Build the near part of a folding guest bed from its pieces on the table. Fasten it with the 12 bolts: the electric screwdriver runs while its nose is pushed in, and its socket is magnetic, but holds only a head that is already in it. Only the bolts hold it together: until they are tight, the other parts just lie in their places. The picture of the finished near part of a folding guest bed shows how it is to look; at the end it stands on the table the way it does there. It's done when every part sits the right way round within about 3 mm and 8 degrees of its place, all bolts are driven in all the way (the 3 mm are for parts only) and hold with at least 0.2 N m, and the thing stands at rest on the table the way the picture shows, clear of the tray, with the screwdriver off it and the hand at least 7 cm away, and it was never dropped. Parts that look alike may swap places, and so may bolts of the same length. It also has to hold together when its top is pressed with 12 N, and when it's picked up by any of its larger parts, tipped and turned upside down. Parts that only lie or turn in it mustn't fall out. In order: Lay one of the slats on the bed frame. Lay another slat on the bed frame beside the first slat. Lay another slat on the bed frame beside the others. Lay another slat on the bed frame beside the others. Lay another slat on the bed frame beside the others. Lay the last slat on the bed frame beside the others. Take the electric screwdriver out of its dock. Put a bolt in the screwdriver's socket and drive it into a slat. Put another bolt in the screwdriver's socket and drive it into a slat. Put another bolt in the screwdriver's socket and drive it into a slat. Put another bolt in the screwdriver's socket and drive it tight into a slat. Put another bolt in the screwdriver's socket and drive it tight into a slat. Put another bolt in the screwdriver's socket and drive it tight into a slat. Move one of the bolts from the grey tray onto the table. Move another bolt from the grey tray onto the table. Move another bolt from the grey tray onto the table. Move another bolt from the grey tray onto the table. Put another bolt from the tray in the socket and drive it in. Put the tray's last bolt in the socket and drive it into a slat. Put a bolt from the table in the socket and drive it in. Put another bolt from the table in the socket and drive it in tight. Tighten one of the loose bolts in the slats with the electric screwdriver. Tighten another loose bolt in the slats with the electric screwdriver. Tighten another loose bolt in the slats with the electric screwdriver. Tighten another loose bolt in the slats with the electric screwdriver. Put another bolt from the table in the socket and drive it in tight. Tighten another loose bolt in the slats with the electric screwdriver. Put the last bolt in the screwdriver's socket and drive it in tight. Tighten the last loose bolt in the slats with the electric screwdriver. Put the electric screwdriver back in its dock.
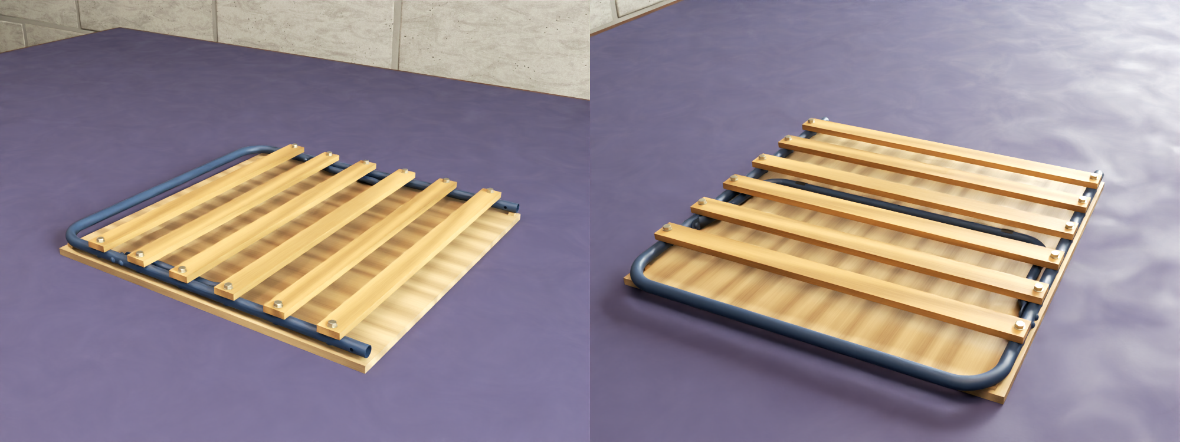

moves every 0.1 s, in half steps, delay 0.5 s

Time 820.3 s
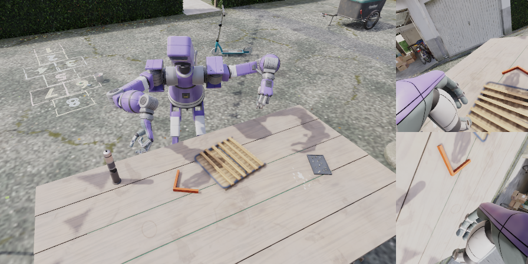C540 R418699460428543445569554451024t515527625i524566625m506567625r490541566e384683547 L576687523477597493507509599024t515473624i524434625m507433625r490460566e605675614

B499510483
B499505492
hold
hold
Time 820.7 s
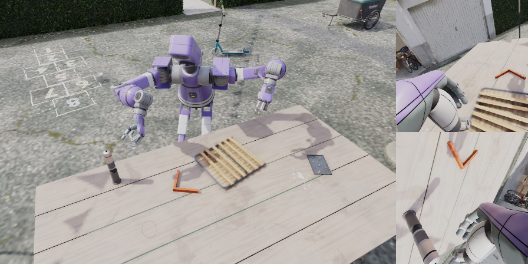C540 R407699472421543456561554442024t515527625i524566625m506567625r490541566e385683560 L572687512476597496520509597024t515473624i524434625m507433625r490460566e612675599

hold
hold
hold
hold
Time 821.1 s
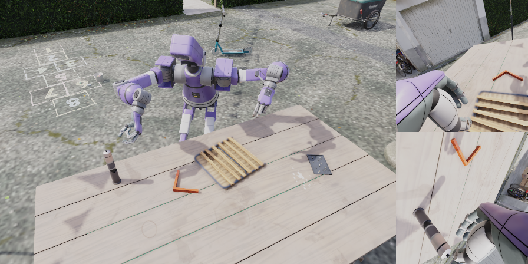C540 R404699475419543459559554439024t515527625i524566625m506567625r490541566e386683564 L570688508476597497525509596024t515473624i524434625m507433625r490460566e614675595

hold
hold
hold
hold
Rt506502500i501506501m500501501
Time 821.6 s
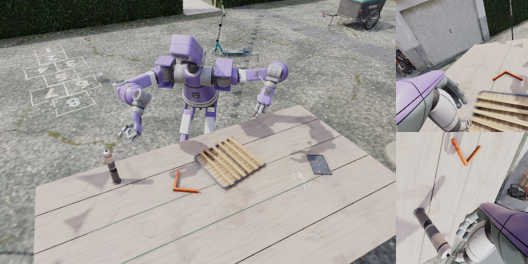C540 R404699475419543459559554439024t515527625i524566625m506567625r490541566e386683564 L570687508476597497525509596024t515473624i524434625m507433625r490460566e614675596

Rt531516496i502526500m500512503r500499509
Rt548535483i503553491m500545502r498511537
Rt543551467i502560479m499573486r495555553
Rt516557457i501548473m498567476r493598525
Rt491545464i500525480m498534480r495586496
Rt490522481i500510490m499511490r498546480
Rt492508495i500504496m500505494
Rt495503499m500506494r499507493
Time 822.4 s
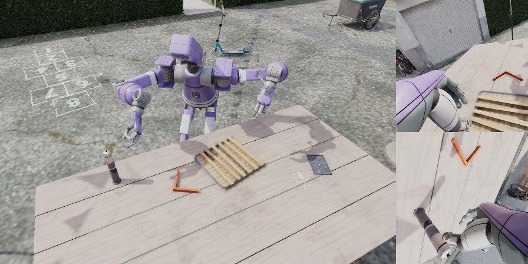C540 R404699475419543459559554439041t564559609i527617618m506613628r488554607e386683564 L570687508476597497525509596024t515473624i524434625m507433625r490460566e614675596

hold
hold
Ri500500499
Ri500499500
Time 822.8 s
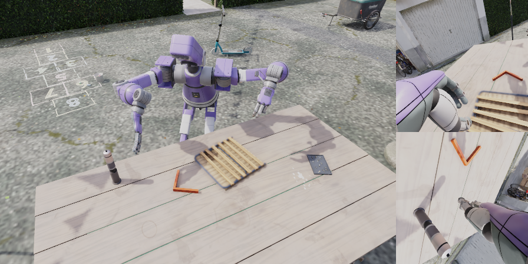C540 R404699475419543459559554439030t560602574i527643597m504650606r483640603e386683564 L570687508476597497525509596024t515473624i524434625m507433625r490460566e614675596

hold
hold
hold
hold
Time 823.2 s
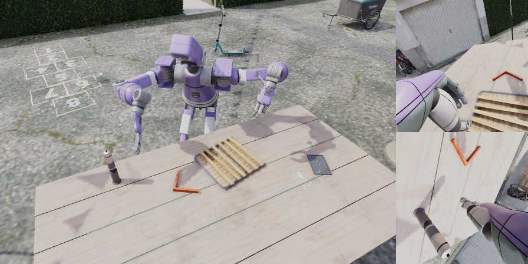C540 R404699475419543459559554439030t555604574i527644597m504654602r482644598e386683564 L570687508476597497525509596024t515473624i524434625m507433625r490460566e614675595

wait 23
R497504499
R490522498
R480546494
R472564491
R467574491
R467572491
